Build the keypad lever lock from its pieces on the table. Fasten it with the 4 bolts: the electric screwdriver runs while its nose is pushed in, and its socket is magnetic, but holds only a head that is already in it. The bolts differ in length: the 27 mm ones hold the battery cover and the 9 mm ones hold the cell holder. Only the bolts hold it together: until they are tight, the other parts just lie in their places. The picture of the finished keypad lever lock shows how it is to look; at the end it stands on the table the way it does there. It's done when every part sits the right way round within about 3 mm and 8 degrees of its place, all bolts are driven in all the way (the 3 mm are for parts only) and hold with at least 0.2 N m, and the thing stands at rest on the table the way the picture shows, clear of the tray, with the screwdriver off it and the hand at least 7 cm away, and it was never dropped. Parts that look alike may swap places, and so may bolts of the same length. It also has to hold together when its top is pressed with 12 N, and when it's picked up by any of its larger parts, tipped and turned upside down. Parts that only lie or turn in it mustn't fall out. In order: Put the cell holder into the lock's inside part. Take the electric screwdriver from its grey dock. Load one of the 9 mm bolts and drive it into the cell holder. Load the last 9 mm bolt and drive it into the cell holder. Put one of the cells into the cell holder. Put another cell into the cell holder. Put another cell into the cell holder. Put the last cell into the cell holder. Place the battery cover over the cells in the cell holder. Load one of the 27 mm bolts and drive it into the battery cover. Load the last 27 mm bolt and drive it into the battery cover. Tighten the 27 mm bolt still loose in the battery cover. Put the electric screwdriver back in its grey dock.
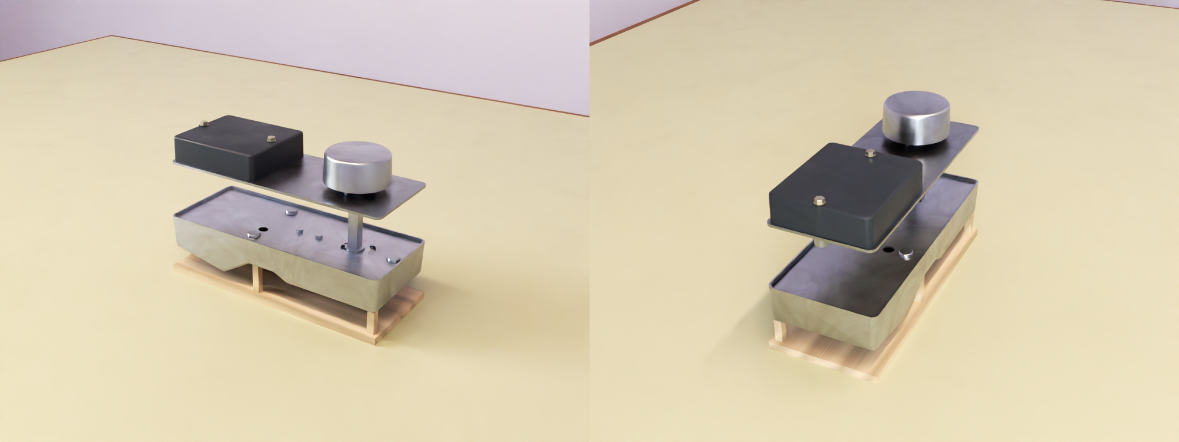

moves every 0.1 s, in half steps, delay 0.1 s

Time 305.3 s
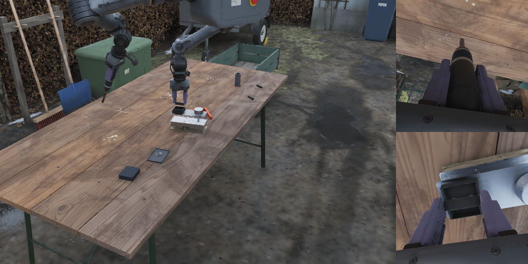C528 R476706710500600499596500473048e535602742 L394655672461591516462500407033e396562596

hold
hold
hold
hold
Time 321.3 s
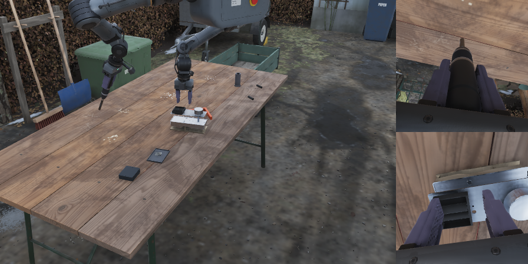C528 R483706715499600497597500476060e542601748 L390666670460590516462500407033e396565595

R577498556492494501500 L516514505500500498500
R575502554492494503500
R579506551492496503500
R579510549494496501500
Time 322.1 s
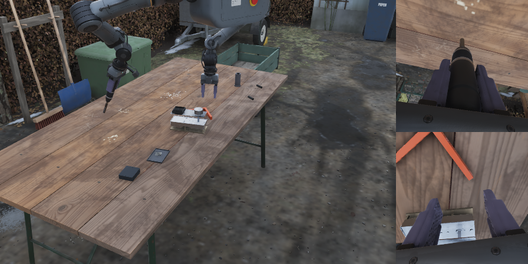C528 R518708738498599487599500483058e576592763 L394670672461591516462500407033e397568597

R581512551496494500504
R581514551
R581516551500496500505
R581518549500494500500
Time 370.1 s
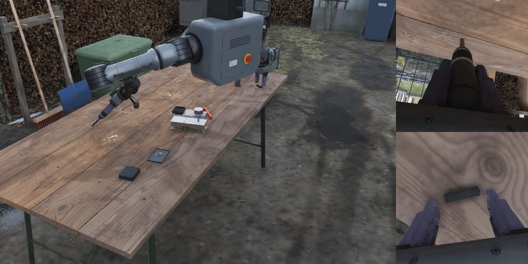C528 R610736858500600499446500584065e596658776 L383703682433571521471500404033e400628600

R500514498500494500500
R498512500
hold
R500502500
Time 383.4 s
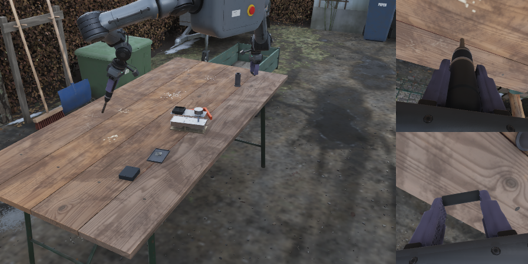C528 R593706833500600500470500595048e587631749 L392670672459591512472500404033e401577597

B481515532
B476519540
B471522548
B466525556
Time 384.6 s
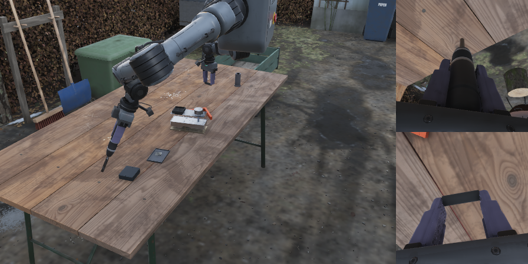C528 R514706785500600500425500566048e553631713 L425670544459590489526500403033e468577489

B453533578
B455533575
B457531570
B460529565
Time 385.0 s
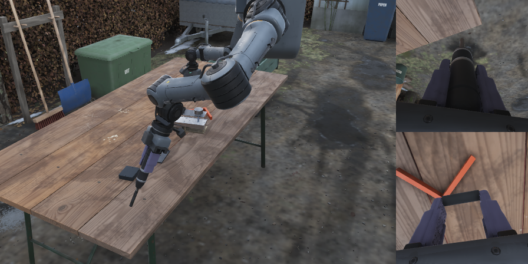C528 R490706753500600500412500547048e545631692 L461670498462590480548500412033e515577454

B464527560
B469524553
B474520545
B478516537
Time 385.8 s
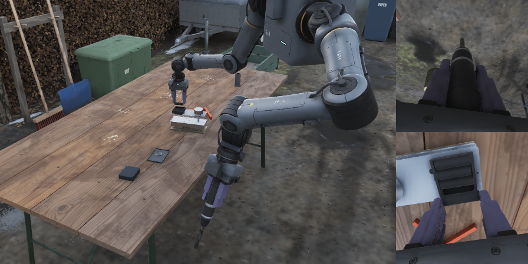C528 R474706713500600500403500523048e542631666 L509670459469590471568500427033e579577429

hold
hold
hold
hold
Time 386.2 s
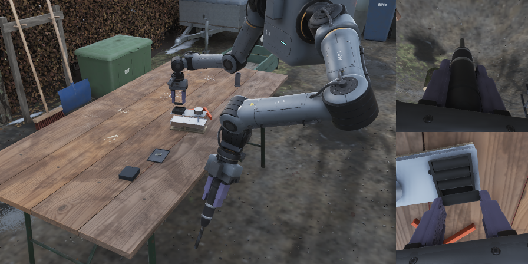C528 R474706714500600500403500523048e542631665 L509670459469591471568500427033e579577429

hold
hold
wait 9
R502502500500500504500
R506508501503502512500
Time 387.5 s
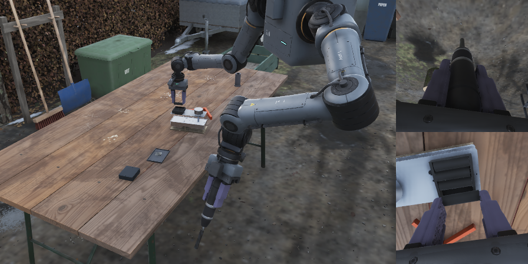C528 R474706713500600500403500523048e542631665 L509670459469591471568500427033e580577429

R510512501504502518500
R510514503504502518500
R508512503503502512500
R504510502503502506500
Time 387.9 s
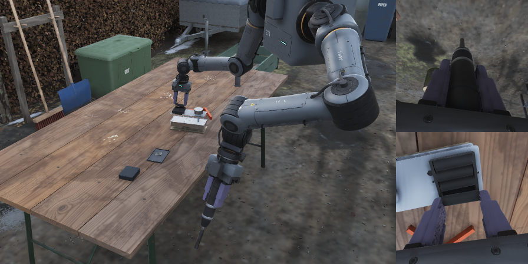C528 R476709714489599503404488525048e549633663 L509670459469591471568500427033e580577429

R502506500
R502506500
R502504500
R504502500
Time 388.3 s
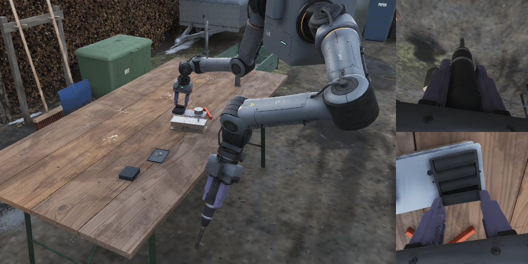C528 R476710714487599503404486525048e551634663 L509670459469591471568500427033e580577429

R504502498
R504504498500500496500
R504506498497500494500
R504508498497498492500
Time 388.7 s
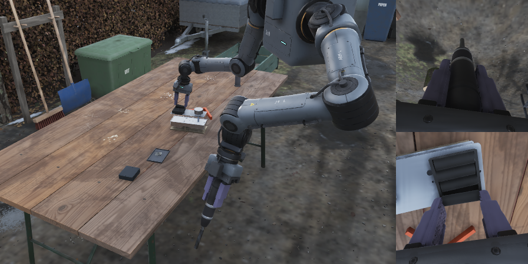C528 R476710714488599503404487525048e551634663 L509670459469590471568500427033e580577429

R504508500497498488500
R504510500497500486500
R504508500497500488500
R504506500497500490500
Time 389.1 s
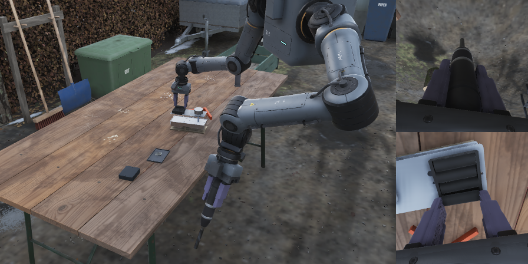C528 R476712714495600501403495525048e547632665 L509670459469590471568500427033e580577429

R504506500499500492500
R504506500
R504506500500500496500
hold
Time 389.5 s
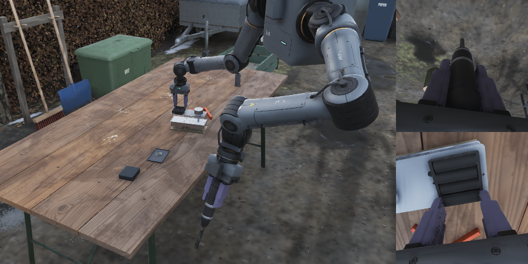C528 R476712714499600500403499525048e545631666 L509670459469590471568500427033e580577429

hold
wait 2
R504504500500500500515
R504504500500500500508
hold
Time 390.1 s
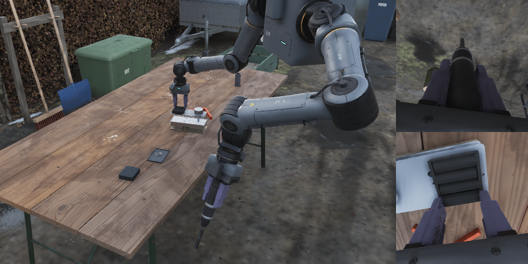C528 R476712714500600500403500525048e544631667 L509670459469590471568500427033e580577429

hold
hold
R504502498500498498497
hold
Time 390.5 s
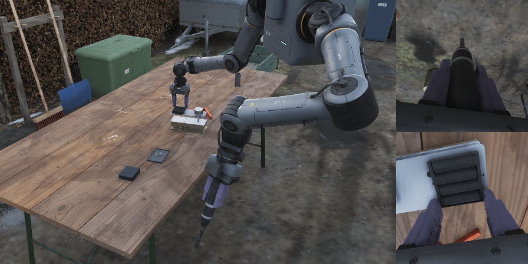C528 R476713714499600500403499525057e544631667 L509670459469590471568500427033e580577429

hold
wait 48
R504492500
R504476498
R498472482500500500504
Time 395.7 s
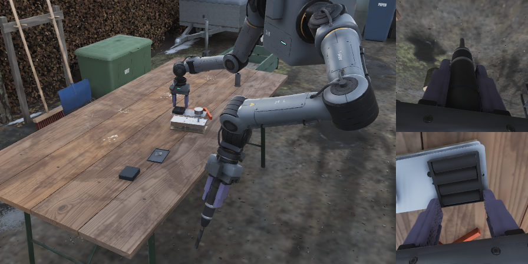C528 R476712714500600500403500525055e544631667 L509670459469590471568500427033e580577429

R484476459500498500508
R478488434
R475496416500496500513
R474504408500494500500
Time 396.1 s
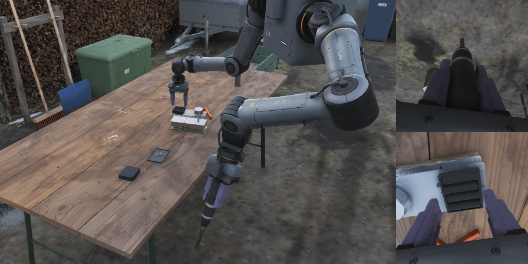C528 R473707704500600500403500524068e545635657 L509670459469590471568500427033e579577429

R474510408500496500506
R474514410500496500500e506508473
R478518412500494500506
R481518413
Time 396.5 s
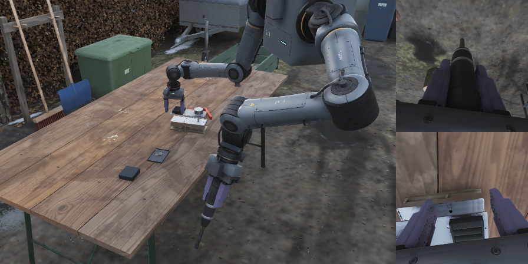C528 R469709686500600501402500520074e546637651 L509670459469590471568500427033e579577429

R484520409500496500504
R484522409500496500500
R484524411498496500500
R485526413498494500500
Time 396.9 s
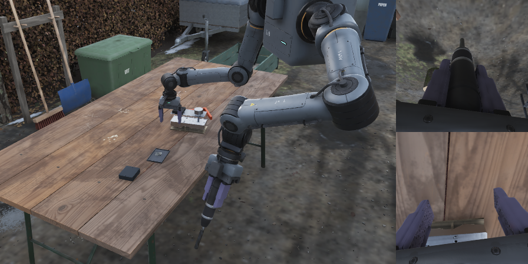C528 R465713666500600501402500517084e548638646 L509670459469590471568500427033e579577429

R487526413500494500505
R489526413500496500500
R488526411498496500503e487500489
R488528411498496500500
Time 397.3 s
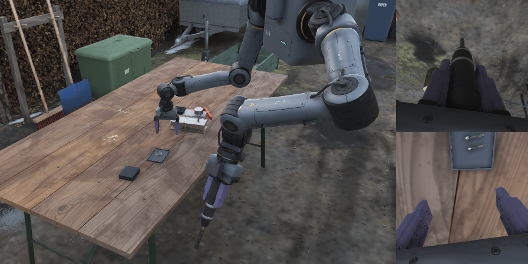C528 R462719647500600501401500514089e547639642 L509670459469591471568500427033e579577429

R489526415500496500500
R491528420500496502500
R493534436500496502500
R494530458
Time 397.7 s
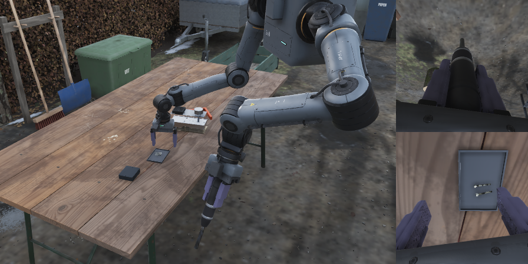C528 R460725628500600500401500511092e543638639 L509670459469590471568500427033e580577429

R496520476498498500500
R497510486
hold
hold
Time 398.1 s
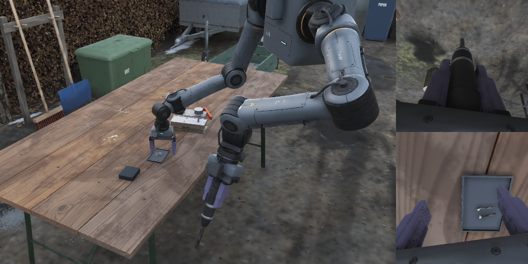C528 R459730622500600500400500509092e539638637 L509670459469590471568500427033e580577429

hold
hold
hold
B504503498
B511509494
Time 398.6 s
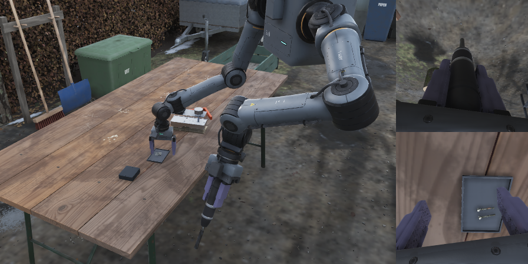C528 R459730622500600500400500509092e539638637 L509670459469591471568500427033e580577429

B520517490
B529525485
B536531481
B542535478
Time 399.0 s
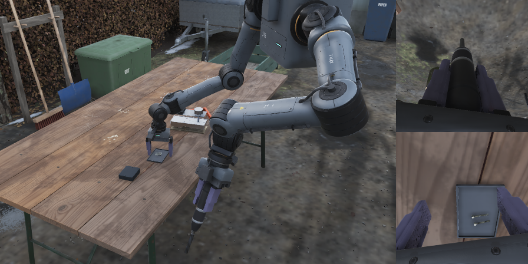C528 R454730617500600500401500512092e535638630 L500670453468591472566500425033e569577421

B546539476
B549541475
B550542474
B548540475
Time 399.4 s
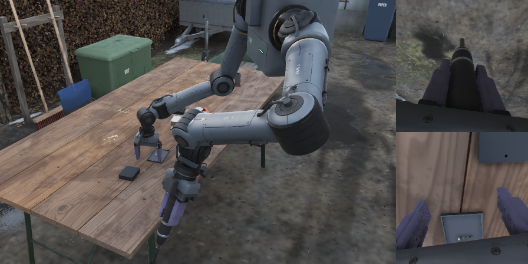C528 R442730606500600500402500519092e523638613 L475670439466590474560500420033e542577402

B545538476
B541534479
B535529482
B527523486
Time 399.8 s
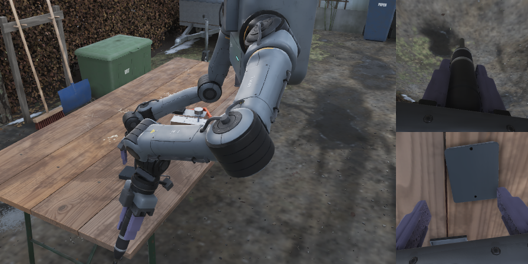C528 R428730596500600500403500526092e510638597 L449670427464590477554500416033e514577385

B519516490
B510509494
hold
hold
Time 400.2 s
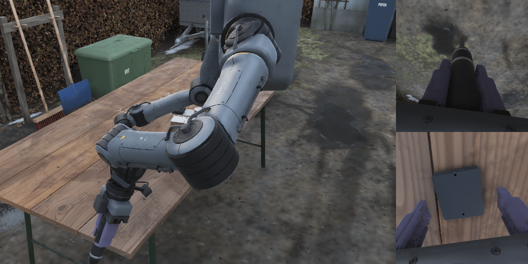C528 R421730592500600500404500529092e504638590 L437670422463590478552500414033e500577378

hold
hold
hold
hold
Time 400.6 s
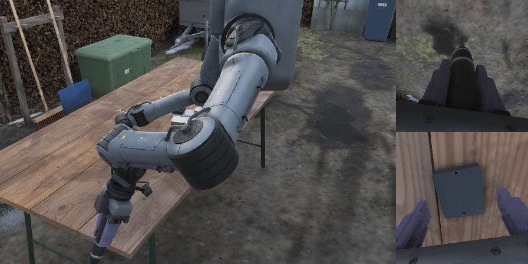C528 R422730592500600500404500529092e504638590 L438670423463591478552500414033e501577378

hold
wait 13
R502506500500500500495
R504514502
R504522502500502500493
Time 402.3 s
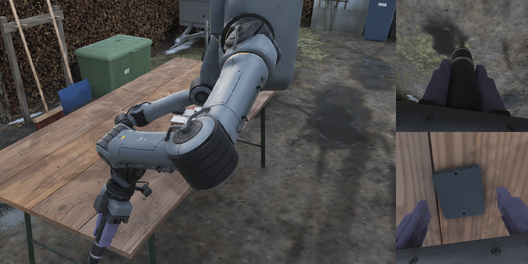C528 R422730592500600500404500529092e504638590 L438670423463591478552500414033e500577378

R502524500
R500524498
R500524498
R500522498
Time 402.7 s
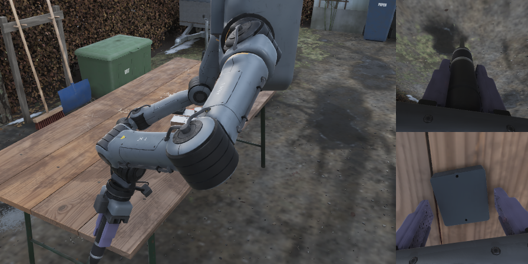C528 R423736592500600500405500530085e502637590 L438670422464590478552500414033e500577378

R500518500
R500510500
R500504500
hold
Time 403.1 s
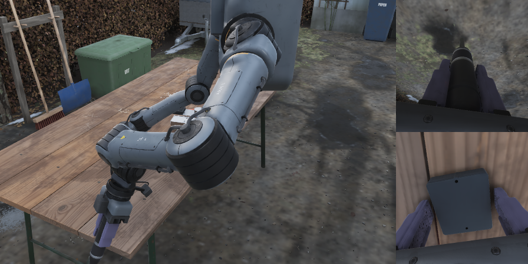C528 R423739592500600500405500530085e499636590 L438670423463590478552500414033e500577378

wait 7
R500500500500500500460
R500500500500500500460
R500500500500500500460
hold
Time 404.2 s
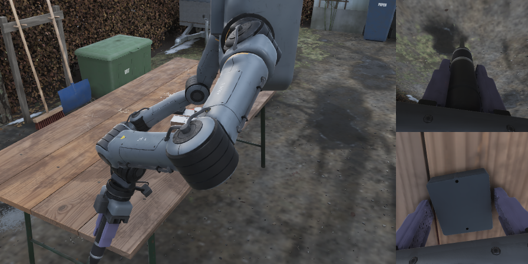C528 R423740592500600500405500530078e499636590 L438670422464591478552500414033e500577378

R500500498500500500460
R500500498500500500490
R500500498500500500490
R498500500500500500490
hold
